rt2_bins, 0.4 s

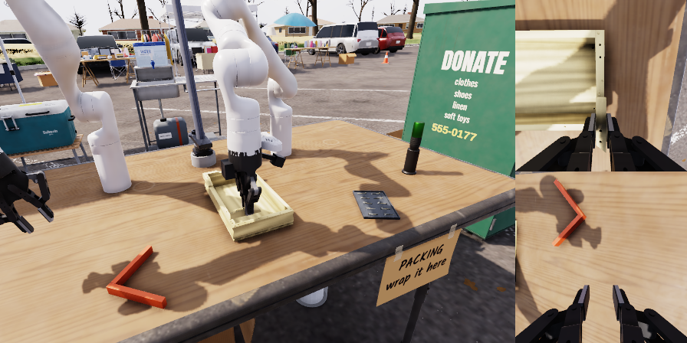R 435 -456 142, 6 30 -95, 17 -94 -29, 33. L 530 -16 100, 0 -1 -100, 100 -3 0, 13. Camera 1073 -218 460, -83 35 -43, 41 91 -4

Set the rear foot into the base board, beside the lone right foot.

0 133 57 111 107 129 145 155 128 128 117 129 128 128 254
